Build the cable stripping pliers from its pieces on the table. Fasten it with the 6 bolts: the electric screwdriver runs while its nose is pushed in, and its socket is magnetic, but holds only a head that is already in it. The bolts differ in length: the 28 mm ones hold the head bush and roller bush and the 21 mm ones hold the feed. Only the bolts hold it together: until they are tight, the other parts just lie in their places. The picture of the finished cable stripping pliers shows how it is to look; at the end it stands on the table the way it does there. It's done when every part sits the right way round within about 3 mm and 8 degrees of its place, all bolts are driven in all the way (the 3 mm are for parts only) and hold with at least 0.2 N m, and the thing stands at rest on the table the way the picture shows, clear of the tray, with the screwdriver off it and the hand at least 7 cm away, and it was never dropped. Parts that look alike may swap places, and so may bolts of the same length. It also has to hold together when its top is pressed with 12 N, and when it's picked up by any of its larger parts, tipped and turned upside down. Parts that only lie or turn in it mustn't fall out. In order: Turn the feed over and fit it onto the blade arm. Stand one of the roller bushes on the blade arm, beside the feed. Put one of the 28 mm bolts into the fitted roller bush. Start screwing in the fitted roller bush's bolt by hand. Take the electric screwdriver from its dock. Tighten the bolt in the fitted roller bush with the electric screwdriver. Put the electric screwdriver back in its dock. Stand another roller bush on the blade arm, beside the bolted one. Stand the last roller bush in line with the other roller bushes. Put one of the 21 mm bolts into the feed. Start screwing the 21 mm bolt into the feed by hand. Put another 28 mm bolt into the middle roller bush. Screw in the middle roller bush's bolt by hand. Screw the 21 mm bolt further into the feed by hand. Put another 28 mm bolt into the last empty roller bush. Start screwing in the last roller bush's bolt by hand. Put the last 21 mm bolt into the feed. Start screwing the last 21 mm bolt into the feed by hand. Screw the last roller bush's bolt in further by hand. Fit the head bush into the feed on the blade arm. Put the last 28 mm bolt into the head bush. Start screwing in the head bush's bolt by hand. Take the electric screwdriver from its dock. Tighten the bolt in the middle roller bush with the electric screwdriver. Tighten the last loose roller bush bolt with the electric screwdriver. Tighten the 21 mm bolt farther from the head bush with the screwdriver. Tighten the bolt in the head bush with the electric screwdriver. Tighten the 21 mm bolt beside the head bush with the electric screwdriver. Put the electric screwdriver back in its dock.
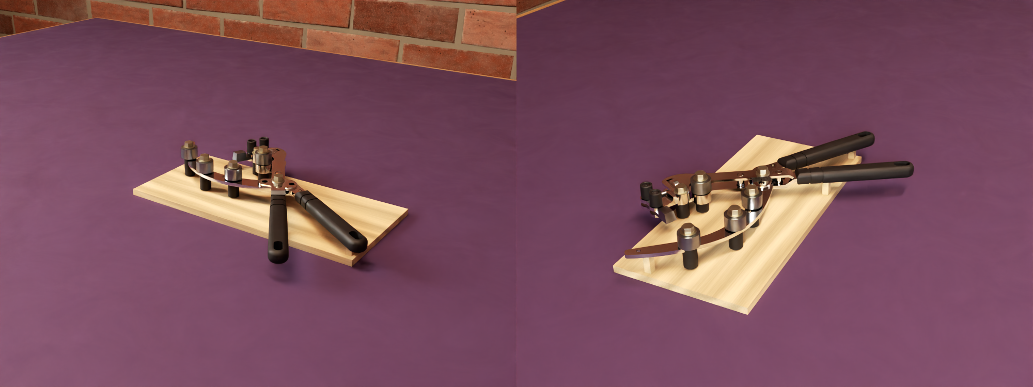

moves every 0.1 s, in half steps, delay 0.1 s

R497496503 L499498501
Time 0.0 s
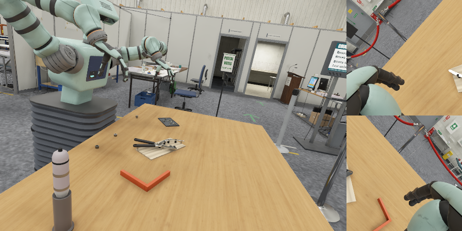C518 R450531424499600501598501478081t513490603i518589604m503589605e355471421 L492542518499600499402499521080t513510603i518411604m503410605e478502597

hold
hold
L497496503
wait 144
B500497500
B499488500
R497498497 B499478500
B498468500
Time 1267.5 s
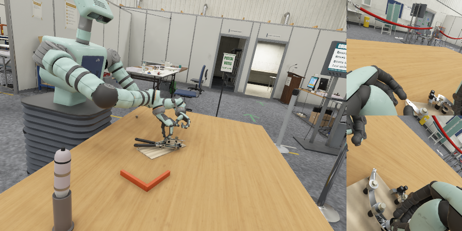C518 R505603474499600501579501439009t513529604i520550605m505550605e443550428 L523598496460549423411501546004t514473591i515448592m505464562e452582571

hold
Rm500501500
hold
R497496500
R497494500
R499488499
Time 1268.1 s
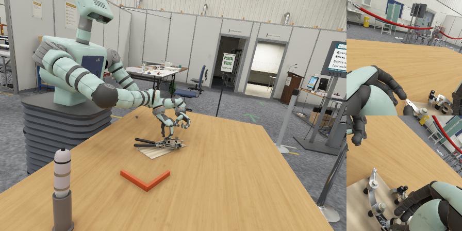C518 R504603474499600501579501439014t513526604i520552606m505553605e443550428 L523598496460549423411501546004t514473591i515448592m505464562e452582571

R499480499
R497478500
R496484502
R497490500
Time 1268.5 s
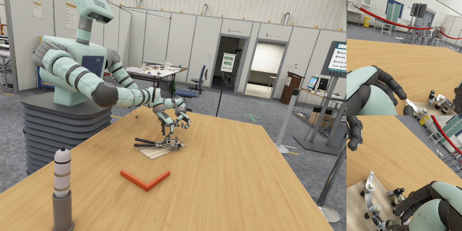C518 R505600474499600501579501439014t513526604i520552606m505553605e443549428 L523598496460549423411501546004t514473591i515448592m505464562e452582571

hold
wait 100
Lt500502500i499498500
R497494500 L496494502t500508501i499493500
R497492500 L493490505501502499500i499493500
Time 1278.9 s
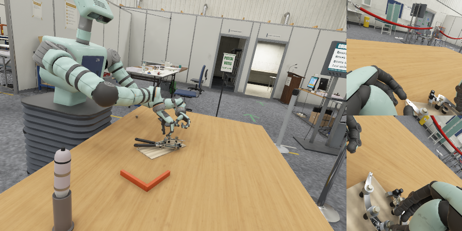C518 R504599474499600501579501439014t513526604i520552606m505553605e443548428 L523598496460549423411501546006t514474591i515447592m505464562e452583571

R496484499 L484484515507510495500t500506501
R493474493500498500500 L474476525511518494500t500503499
R482472475500492500500 L466474534514524491500
R467474456500484500500 L460478540515530490500
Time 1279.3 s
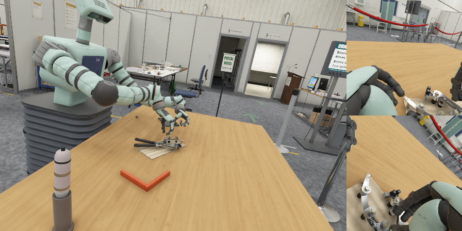C518 R504596473499600501580501440014t513526604i520552606m505553605e442546423 L519594500455555430416501554016t514481591i514441592m505464562e452582577

R454480435500476500500 L458484540517532488500
R445488421501470501500 L458490540515532487500
R440490417501468501500 L455494540515532487500
R440490417500468500500e413472414 L453494541514532485500
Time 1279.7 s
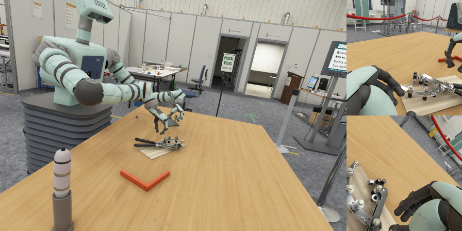C518 R494592458499600501590501457014t513526604i520552606m505553605e427543403 L509593510447568448430501572016t514481591i514441592m505464562e453580585

R442490419499468501500 L454494544512532484500
R443488417499468501500 L455494543512532484500
R442488416501468501500 L455496543512532484500
R442484416501470501500 L455496543511532483500
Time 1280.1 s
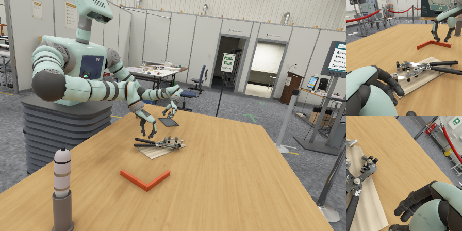C518 R483591442499600500597501477014t513526604i520552606m505553605e411537391 L500593518447577466447501585016t514481591i514441592m505464562e452579592

R445486421500472500500 L453496541509532481500
R451490432500474500500 L453496541508532483500
R467492453500482500500 L455496543506532481500
R482494475500490500500 L456496544505532480500e484498532
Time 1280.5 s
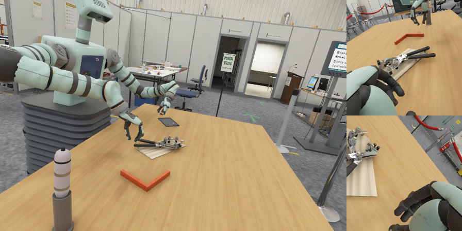C518 R470588423500600500600500501014t513526604i520552606m505553605e387523382 L489593529454588486471500596016t514481591i514441592m505464562e448577602

R493496490 L455496543504532481500
L452496543504532481500
R497496500 L454494544502532480500
L454494544501532482500e473500532
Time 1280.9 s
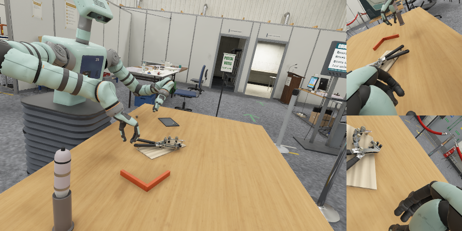C518 R469588421499600501600501504014t513526604i520552606m505553605e385521382 L479593539467594498494500600016t514481591i514441592m505464562e443577611

L452498543501532482500
R499498501 L454500544499530480500
L455500546496530480500
L455502546495532482500
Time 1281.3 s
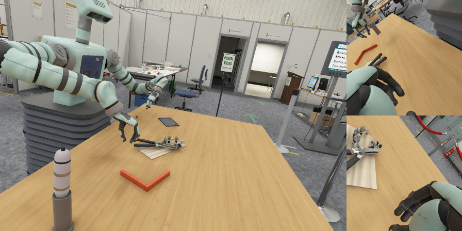C518 R469588421499600501600501504014t513526604i520552606m505553605e386521382 L469593549483598503517500599016t514481591i514441592m505464562e434577618

L458514543497528483500e450512522
L462524538497524486500
L467530530497520489500
L475532521497516492500
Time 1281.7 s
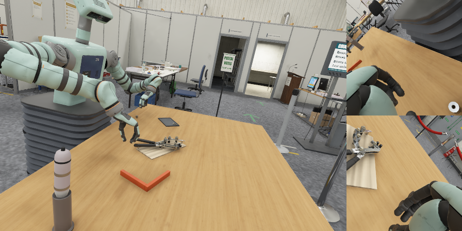C518 R469588421499600501600501504014t513526604i520552606m505553605e386521382 L461597557496600502537500593016t514481591i514441592m505464562e422581622

L486520512497510494500
L493508507
L497502503
hold
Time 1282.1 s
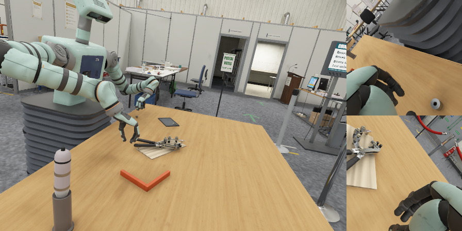C518 R469588421499600501600501504014t513526604i520552606m505553605e386521382 L459601560499600500542500591016t514481591i514441592m505464562e418582622

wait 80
Lt500499500i500501500
L496502502
L492510503500502500500
L483522506e474516490
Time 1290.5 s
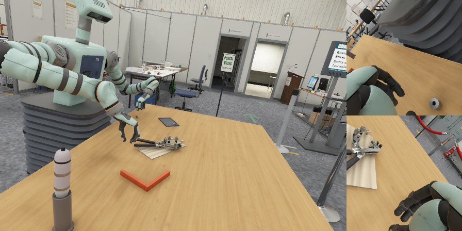C518 R469588421499600501600501504014t513526604i520552606m505553605e386521382 L458602560499600500542500591015t514481591i514441592m505464562e417583622

L481534509
L482536508
L485532508
L492526503
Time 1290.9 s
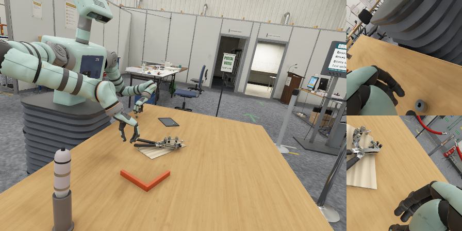C518 R469588421499600501600501504014t513526604i520552606m505553605e386521382 L455610561499600500543500590015t514481591i514441592m505464562e409587619

L496522502
L499512501
L499504501
L497500500
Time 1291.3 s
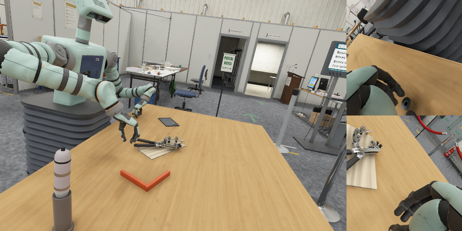C518 R469588421499600501600501504014t513526604i520552606m505553605e386521382 L454614562499600500543500590015t514481591i514441592m505464562e407588618

hold
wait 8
Lt500499500i500502500
Lt500495500i500505500
hold
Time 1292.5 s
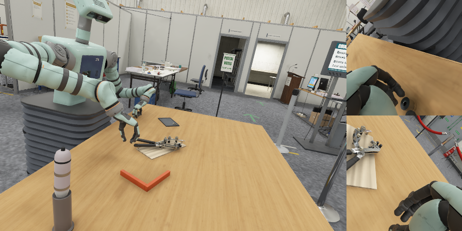C518 R469588421499600501600501504014t513526604i520552606m505553605e386521382 L454615561499600500543500590013t514479591i514443592m505464562e407588618

Li500505500
Li501505500
Lt501498500i501505500
Li501505500
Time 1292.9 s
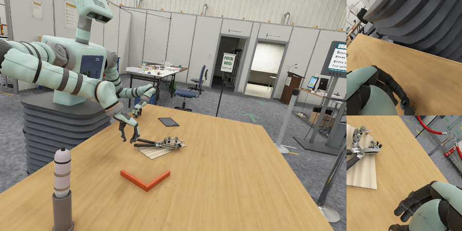C518 R469588421499600501600501504014t513526604i520552606m505553605e386521382 L454615561499600500543500590007t514476591i515449592m505464562e407588618

Lt500501499i500501499
Lt499498499i500503498m500500499
Lt500497498m500500497
Lt500496498i500504498
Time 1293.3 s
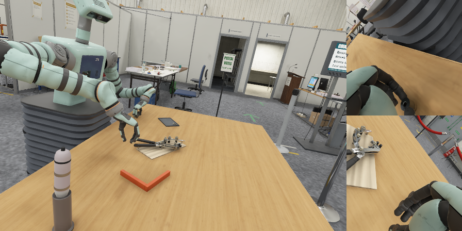C518 R469588421499600501600501504014t513526604i520552606m505553605e386521382 L454615561499600501543500590006t514475590i515450592m505464561e407588618

Lt501496499m500500497
Li501505498m500500497
Lt500497499
Lm500500497
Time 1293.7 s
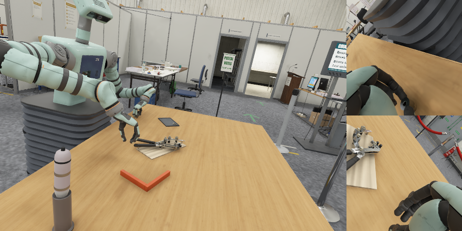C518 R469588421499600501600501504014t513526604i520552606m505553605e386521382 L454615561499600500543500590005t515475590i515450592m505464557e407588618

hold
hold
Lm500499499
Lm500499499
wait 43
L497496500
L497488500e504500498
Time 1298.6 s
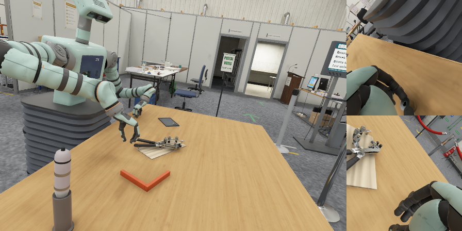C518 R469588421499600501600501504014t513526604i520552606m505553605e386521382 L454615561499600500543500590006t515475590i515450592m505463554e407588618

L499478501
L500464500
L501450496
L506438484500498500500e544476517
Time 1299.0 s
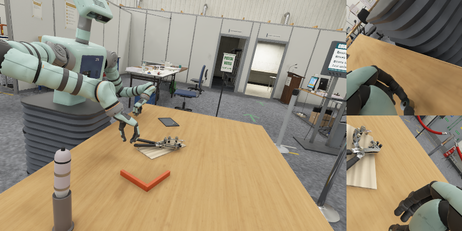C518 R469588421499600501600501504014t513526604i520552606m505553605e386521382 L454609561499600501543500590005t515475590i515450592m505463554e411585621

L515432473500494500500
L525436458500490500500
L533450444499486501500e574492473
L541470432497484500500
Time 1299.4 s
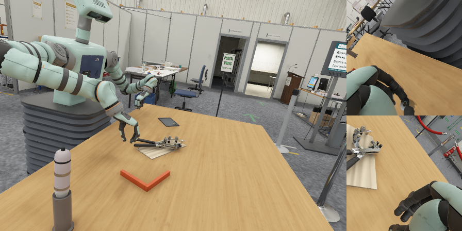C518 R469588421499600500600501504014t513526604i520552606m505553605e386521382 L459595554499600501537499593005t515475590i515450592m505463554e426581620

L547488423499482499500
L548496419499482499500e553518429
L548498419499482499500
L549498418499480499500
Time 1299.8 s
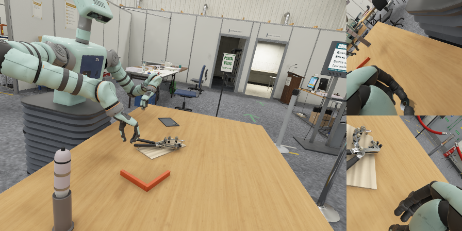C518 R469588421499600501600501504014t513526604i520552606m505553605e386521382 L469593536498600501525499597005t515475590i515450592m505463554e439583606

L552498417499480499500e538512415
L551498419499480499500
L548500416498480496500
L548500416498480496500
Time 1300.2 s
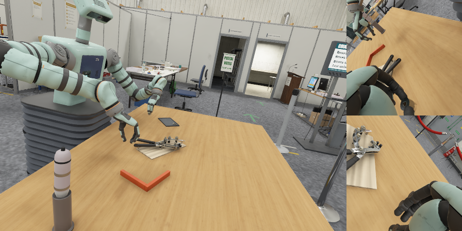C518 R469588421499600501600501504014t513526604i520552606m505553605e386521382 L481593518498600501510499599005t514475590i515450592m505463554e447584588

L548500416499482499500e521496413
L546500418499482499500
L546500418498480496500
L549496418498480496500e529470434
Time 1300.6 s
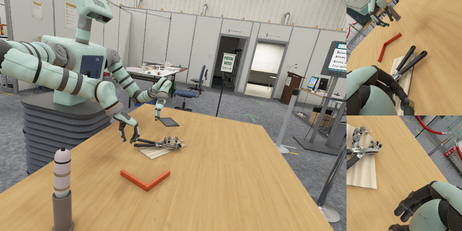C518 R469588421499600501600501504014t513526604i520552606m505553605e386521382 L491594501497600501498499600005t514475590i515450592m505463554e452582574

L549494418500480497500e543452450
L548496416500480497500e548438457
L546500418497482497500e544432456
L544506429497484497500e532438454
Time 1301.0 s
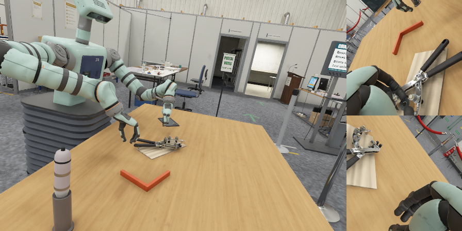C518 R469588421499600501600501504014t513526604i520552606m505553605e386521382 L502593482498600502483498599005t514475590i515450592m505463554e461572562

L539518443497486497500e519450453
L527534459497488497500
L517544472500492497500
L511544483500494497500
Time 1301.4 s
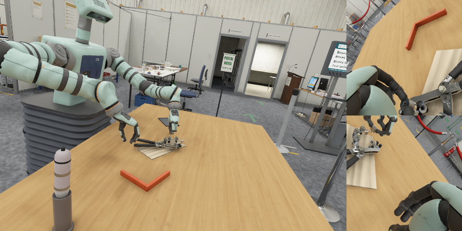C518 R469588421499600501600501504014t513526604i520552606m505553605e386521382 L512599468498600501472499596005t514475590i515450592m505463554e465560549

L507536487
L503522494499498499500
L501508499
Lt501497499
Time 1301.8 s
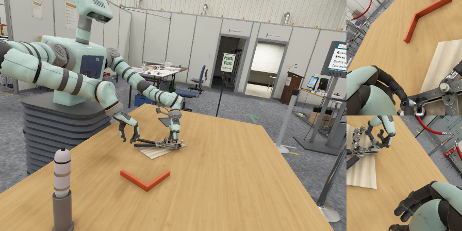C518 R469588421499600501600501504014t513526604i520552606m505553605e386521382 L514606465499600500470499595005t514475590i515451592m505463554e463560546

hold
hold
hold
hold
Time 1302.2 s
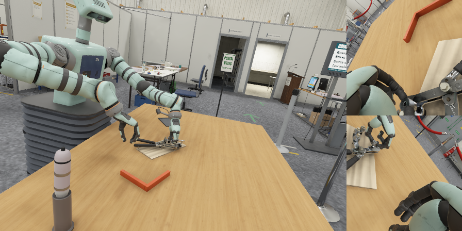C518 R469588421499600501600501504014t513526604i520552606m505553605e386521382 L514606465499600500470499595005t515475590i515451592m505463554e463560545

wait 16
Lt500497498
hold
hold
hold
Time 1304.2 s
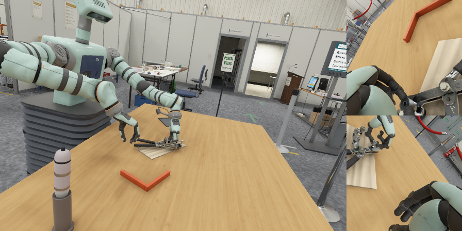C518 R469588421499600501600501504014t513526604i520552606m505553605e386521382 L514606465499600500470499595005t515475590i515451592m505463554e463560546

Lt499497499
hold
hold
Lt500497499
hold
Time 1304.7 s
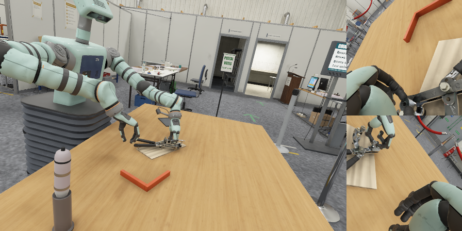C518 R469588421499600501600501504014t513526604i520552606m505553605e386521382 L514606465499600500470499595005t514475590i515451592m505463554e463560546

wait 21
Lt501497498
Li501504498
hold
Lt500497499
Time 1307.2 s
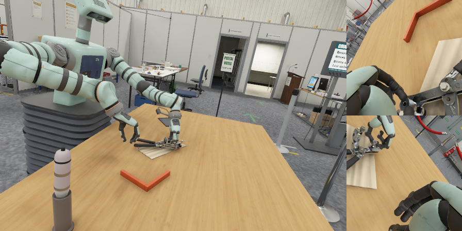C518 R469588421499600501600501504014t513526604i520552606m505553605e386521382 L514606465499600500470499595005t515475590i515451592m505463554e463560546

hold
hold
hold
hold
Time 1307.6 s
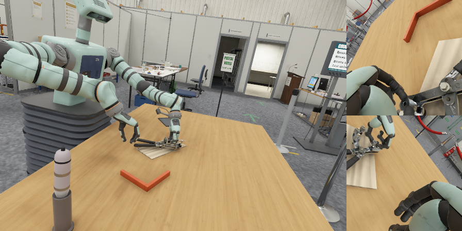C518 R469588421499600501600501504014t513526604i520552606m505553605e386521382 L514606465499600500470499595005t515475590i516451592m505463554e463560546

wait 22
L497498503
hold
L497502503
L497508503
L497510503
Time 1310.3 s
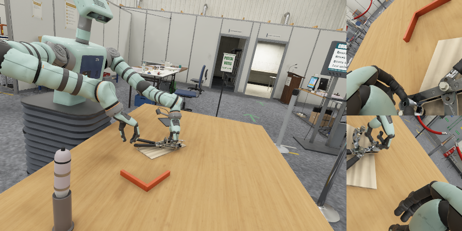C518 R469588421499600501600501504014t513526604i520552606m505553605e386521382 L514607465499600500470499595005t515475590i516451592m505463554e463561545

L497506503t501497499
L497502503
hold
L499498504
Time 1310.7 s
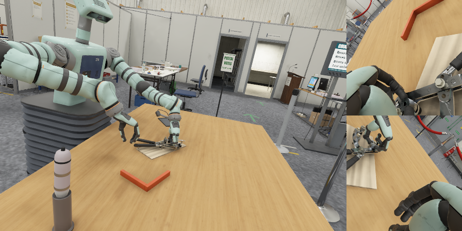C518 R469588421499600501600501504014t513526604i520552606m505553605e386521382 L514610465499600500470499595005t515475590i516451592m505463554e462561545

hold
L497496503i500503499
hold
hold
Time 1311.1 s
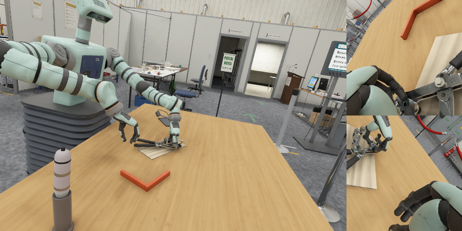C518 R469588421499600501600501504014t513526604i520552606m505553605e386521382 L514610465499600500470499595005t515475590i515450592m505463554e462561545

hold
hold
hold
hold
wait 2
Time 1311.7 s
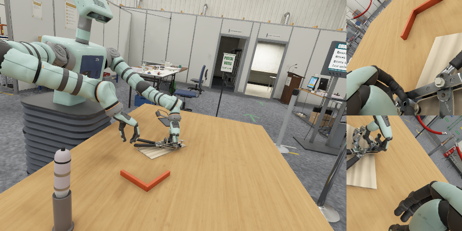C518 R469588421499600501600501504014t513526604i520552606m505553605e386521382 L514610465499600500470499595005t515475590i515450592m505463554e462561545

hold
Lt500495498i501504498
hold
hold
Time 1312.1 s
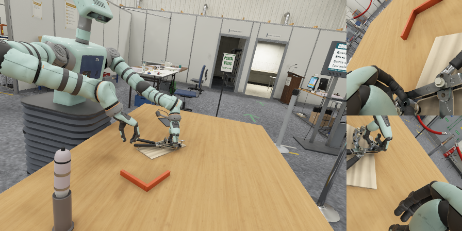C518 R469588421499600501600501504014t513526604i520552606m505553605e386521382 L514610465499600500470499595005t515475590i516451592m505463554e462561545

hold
hold
hold
hold
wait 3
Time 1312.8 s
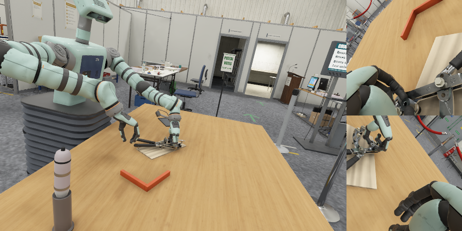C518 R469588421499600501600501504014t513526604i520552606m505553605e386521382 L514610465499600500470499595005t515475590i516451592m505463554e462561545

hold
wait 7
Lt500496499i501505498
hold
Li500505498
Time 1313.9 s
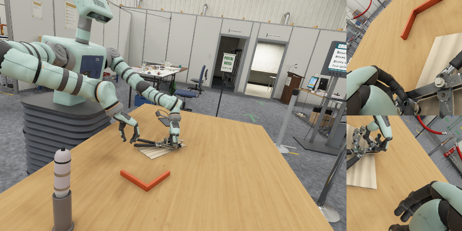C518 R469588421499600501600501504014t513526604i520552606m505553605e386521382 L514610465499600500470499595005t515474591i516451592m505463554e462561545

Lt500496498
hold
Lt500495498i501505498
hold
